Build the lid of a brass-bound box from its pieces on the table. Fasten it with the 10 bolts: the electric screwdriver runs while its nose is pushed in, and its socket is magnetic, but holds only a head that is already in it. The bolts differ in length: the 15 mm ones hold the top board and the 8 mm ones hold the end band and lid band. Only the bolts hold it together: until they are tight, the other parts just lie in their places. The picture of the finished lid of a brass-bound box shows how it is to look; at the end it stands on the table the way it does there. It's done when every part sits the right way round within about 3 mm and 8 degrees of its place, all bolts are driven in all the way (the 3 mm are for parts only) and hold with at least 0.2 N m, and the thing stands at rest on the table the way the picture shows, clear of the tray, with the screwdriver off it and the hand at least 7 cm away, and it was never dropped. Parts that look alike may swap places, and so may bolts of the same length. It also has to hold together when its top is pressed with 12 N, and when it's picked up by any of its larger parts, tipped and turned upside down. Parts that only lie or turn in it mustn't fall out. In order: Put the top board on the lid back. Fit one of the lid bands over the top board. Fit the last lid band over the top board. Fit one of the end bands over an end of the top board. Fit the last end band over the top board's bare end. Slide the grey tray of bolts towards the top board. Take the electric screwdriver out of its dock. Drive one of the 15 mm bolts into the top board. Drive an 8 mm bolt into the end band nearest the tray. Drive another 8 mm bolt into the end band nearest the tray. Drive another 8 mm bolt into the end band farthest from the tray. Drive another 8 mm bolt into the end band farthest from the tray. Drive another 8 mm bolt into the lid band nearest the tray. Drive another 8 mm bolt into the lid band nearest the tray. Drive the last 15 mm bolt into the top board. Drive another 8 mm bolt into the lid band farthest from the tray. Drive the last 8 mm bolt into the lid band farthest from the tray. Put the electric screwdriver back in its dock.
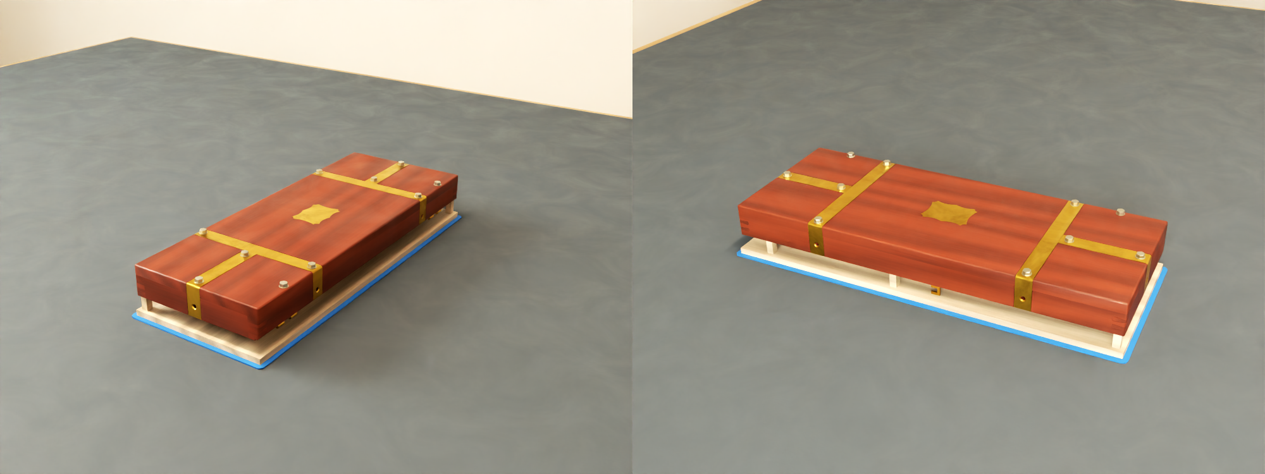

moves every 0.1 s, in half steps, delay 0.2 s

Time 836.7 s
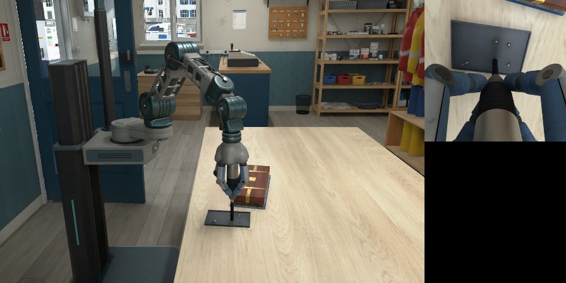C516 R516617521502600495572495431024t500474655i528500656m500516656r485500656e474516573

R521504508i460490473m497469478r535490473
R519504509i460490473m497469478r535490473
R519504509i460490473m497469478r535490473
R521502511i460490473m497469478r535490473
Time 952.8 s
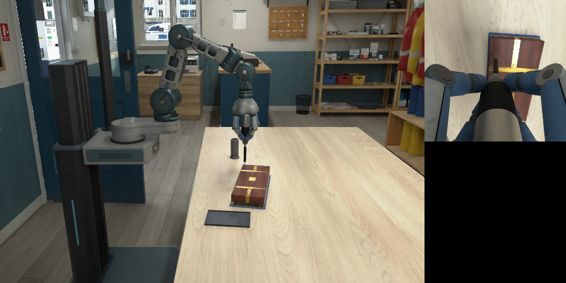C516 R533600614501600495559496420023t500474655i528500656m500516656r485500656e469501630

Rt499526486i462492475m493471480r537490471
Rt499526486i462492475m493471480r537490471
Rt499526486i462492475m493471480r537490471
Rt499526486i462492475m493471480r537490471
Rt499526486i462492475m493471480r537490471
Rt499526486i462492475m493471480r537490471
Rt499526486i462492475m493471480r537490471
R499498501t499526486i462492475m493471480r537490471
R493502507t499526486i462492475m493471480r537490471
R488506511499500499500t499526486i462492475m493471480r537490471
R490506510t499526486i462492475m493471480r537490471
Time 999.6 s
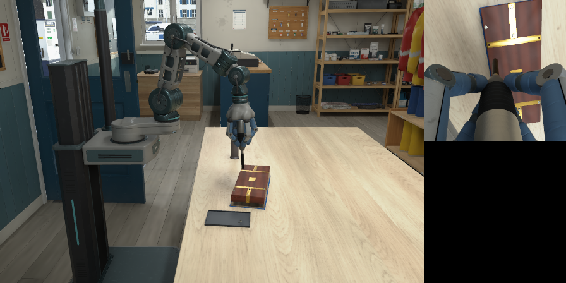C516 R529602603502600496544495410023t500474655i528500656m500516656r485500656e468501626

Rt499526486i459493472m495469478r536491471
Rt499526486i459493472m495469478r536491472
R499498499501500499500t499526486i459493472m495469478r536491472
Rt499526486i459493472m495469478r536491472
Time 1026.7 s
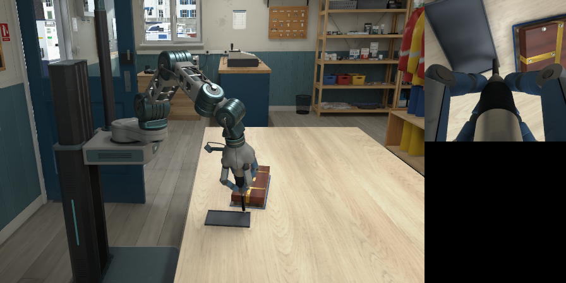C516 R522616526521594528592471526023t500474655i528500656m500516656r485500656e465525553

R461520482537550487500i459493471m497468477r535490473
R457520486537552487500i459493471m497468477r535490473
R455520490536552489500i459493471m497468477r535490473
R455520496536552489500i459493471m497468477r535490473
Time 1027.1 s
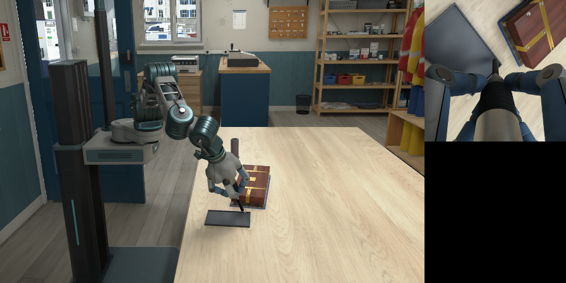C516 R515619521541582540591463482023t500474655i528500656m500516656r485500656e453533540

R459522503536550489500i459493471m497468477r535490473
R459524506537550490500i459493471m497468477r535490473
R460526510537550490500i459493471m497468477r535490473
R460526516536552489500i459493471m497468477r535490473
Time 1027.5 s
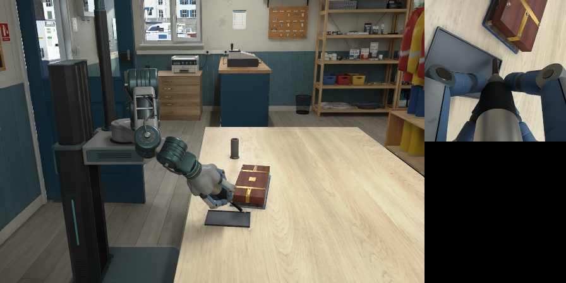C516 R507624521563567540573467441023t500474655i528500656m500516656r485500656e441536535

R464522520534550490500i459493472m497468477r535490473
R467522523534550490500i459493472m497468477r535490473
R471520527534550490500i459493472m497468477r535490473
R474518527533544491500i459493472m497468477r535490473
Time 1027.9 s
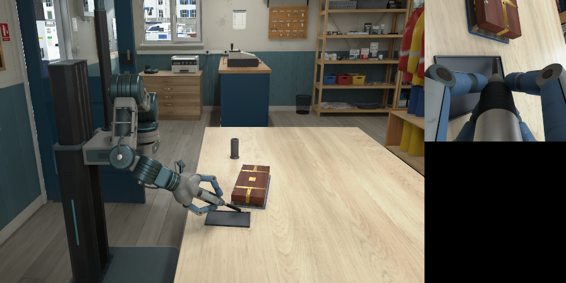C516 R500629523580552529543482412023t500474655i528500656m500516656r485500656e429539532

R482516522524532494500i459493472m497468477r535490473
R491514514514518498500i459493472m497468477r535490473
R497506508i459493472m497468477r535490473
Ri459493472m497468477r535490473
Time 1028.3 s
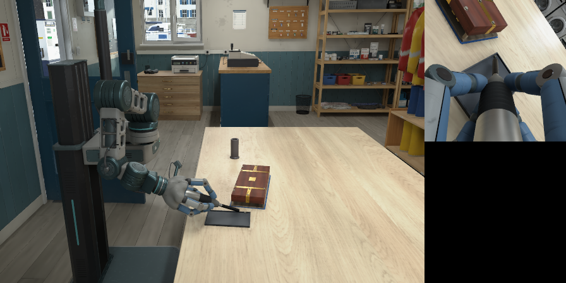C516 R495632527589543513515500401023t500474655i528500656m500516656r485500656e422544531

R499498501500500500500i459493472m497468477r535490473
Ri459493472m497468477r535490473
Ri459493472m497468477r535490473
Ri459493472m497468477r535490473
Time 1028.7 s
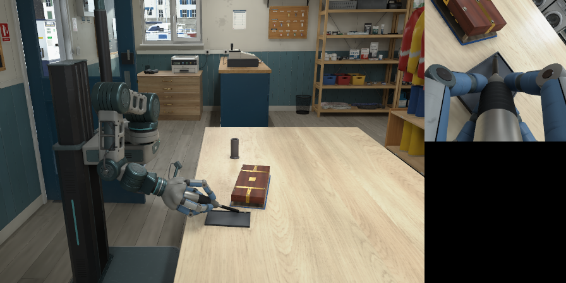C516 R495633528590542513513501401023t500474655i528500656m500516656r485500656e421544531

Ri459493472m497468477r535490473
Ri459493472m497468477r535490473
Ri459493472m497468477r535490473
Ri459493472m497468477r535490473
Ri459493472m497468477r535490473
Ri459493471m497468477r535490473
Ri459493471m497468477r535490473
Ri459493472m497468477r535490473
Ri459493472m497468477r535490473
Ri459493472m497468477r535490473
Ri459493471m497468477r535490473
Ri459493471m497468477r535490473
Ri459493472m497468477r535490473
Ri459493472m497468477r535490473
Ri459493472m497468477r535490473
Ri459493471m497468477r535490473
Ri459493471m497468477r535490473
Ri459493472m497468477r535490473
Ri459493472m497468477r535490473
Ri459493472m497468477r535490473
Ri459493471m497468477r535490473
Ri459493471m497468477r535490473
Ri459493472m497468477r535490473
R500498500i459493472m497468477r535490473
R506500500i459493472m497468477r535490473
R514504503i459493471m497468477r535490473
R518506505i459493471m497468477r535490473
R517506503i459493472m497468477r535490473
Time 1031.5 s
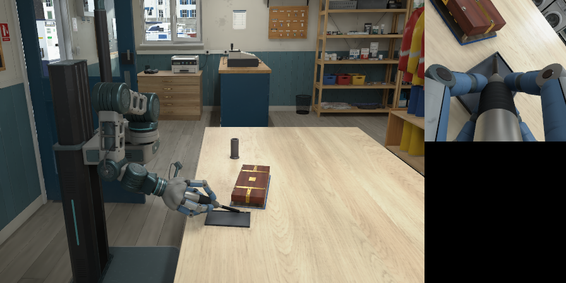C516 R496634528590542513513501401023t500474655i528500656m500516656r485500656e423545531

R513502502i459493472m497468477r535490473
R510500502i459493472m497468477r535490473
R510500502i459493472m497468477r535490474
R510500502i459493472m497468477r535490474
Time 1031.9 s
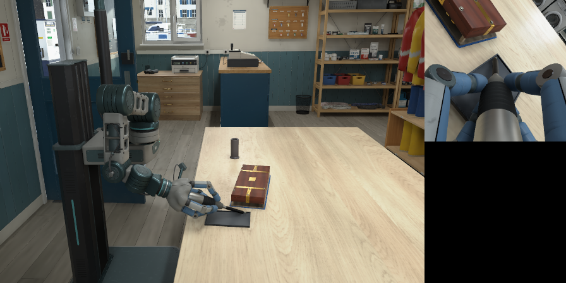C516 R499635529590542513513501401023t500474655i528500656m500516656r485500656e425546531

R508500503i458493472m497468478r535490474
R508500503i458493472m497468478r535490474
R508502503i458493471m497468477r535490473
Ri458493471m497468477r535490473
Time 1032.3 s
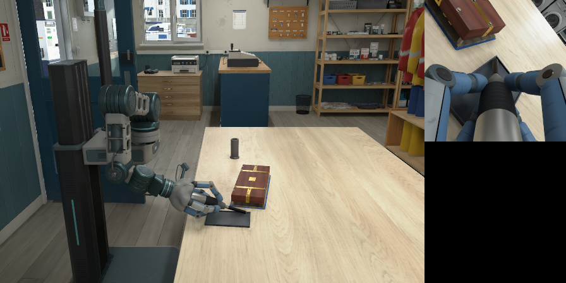C516 R501635529590542512513501401023t500474655i528500656m500516656r485500656e427546531

R506502503t499527485i458493471m497468477r535490473
R507502504503500503500i458493471m497468477r535490473
R507502504511504506500t499526486i458493471m497468477r535490473
R505502506522508506500i458493471m497468477r535490473
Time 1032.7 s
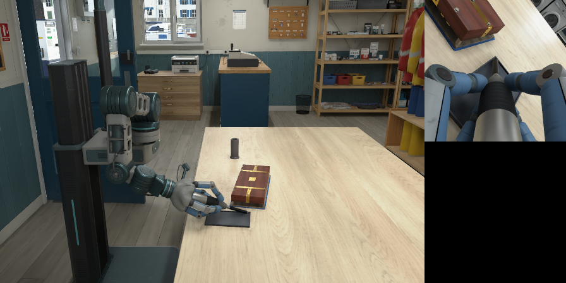C516 R502635529590541512512502401023t500474655i528500656m500516656r485500656e427547531

R504504504529512508500i458493472m497468477r535490474
R504504504532514508500i458493472m497468478r535490474
R504502504534514510500i458493472m497468477r535490474
R503502506534514510500i458493472m497468477r535490474
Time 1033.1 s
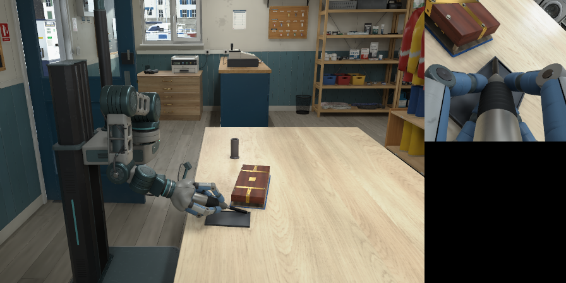C516 R502635529590542512504521402023t500474655i528500656m500516656r485500656e428546531

R503502506534514510500i458493472m497468477r535490474
R504502504534514510500i458493472m497468478r535490474
R504502504534514510500i458493472m497468478r535490474
R504502504532514508500i458493472m497468477r535490474
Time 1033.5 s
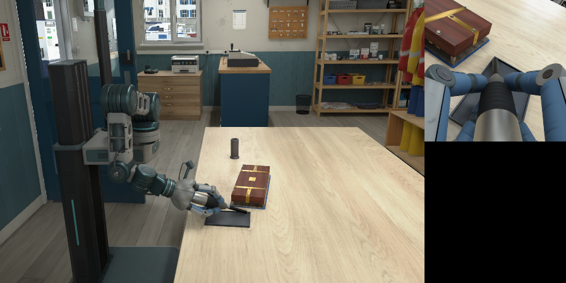C516 R502635530589544513492544411023t500474655i528500656m500516656r485500656e428546531

R503502506532514508500i458493472m497468477r535490474
R504502504534514510500i458493472m497468477r535490474
R504502504534514510500i458493472m497468477r535490474
R504502504534514510500i458493472m497468477r535490474
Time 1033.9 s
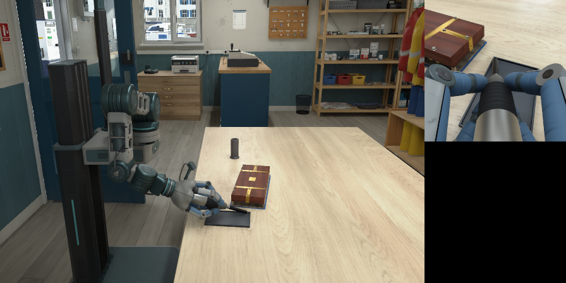C516 R502635530589544514481563425023t500474655i528500656m500516656r485500656e428545531

R504502504534514510500i458493471m497468477r535490473
R505502506534514510500i458493471m497468477r535490473
R505502506534514510500i458493471m497468477r535490473
R504502504532514508500i458493472m497468477r535490474
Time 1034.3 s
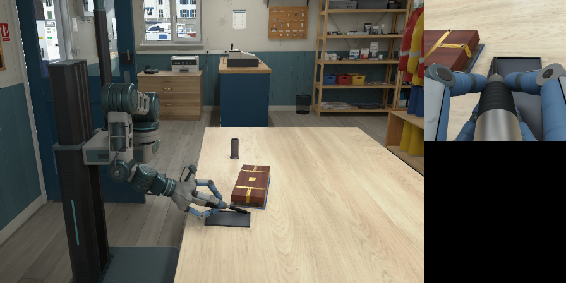C516 R502635531588545516470578445023t500474655i528500656m500516656r485500656e428545531

Ri458493472m497468477r535490474
R506502503501498504500i458493471m497468477r535490473
R506500500484492501500i458493471m497468477r535490473
R506500500473486498500i458493471m497468477r535490473
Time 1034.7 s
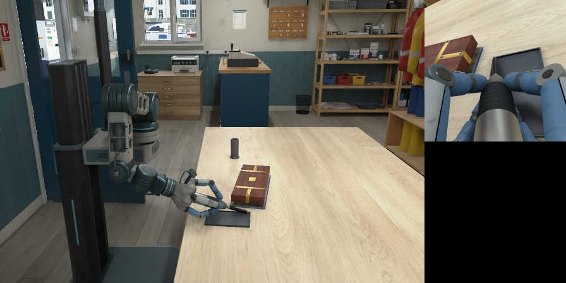C516 R502635531588544517466584458023t500474655i528500656m500516656r485500656e428545531

R506500500468484497500i458493472m497468477r535490474
R506500500466484496500i458493472m497468477r535490474
R506500500466484496500i458493472m497468477r535490474
R506500500468484495500i458493472m497468478r535490474
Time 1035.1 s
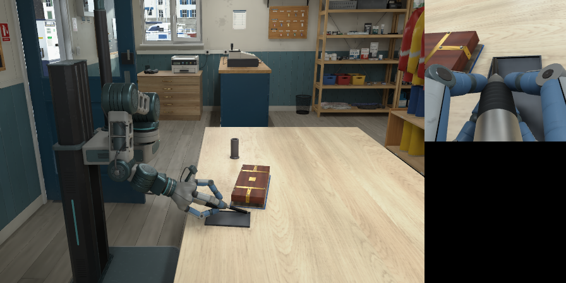C516 R502635530588545516473574438023t500474655i528500656m500516656r485500656e429544531

R506500500468484495500i458493472m497468478r535490474
R506500500465484494500i458493472m497468478r535490474
R506500500465484494500i458493472m497468478r535490474
R506500500466484493500i458493472m497468477r535490474
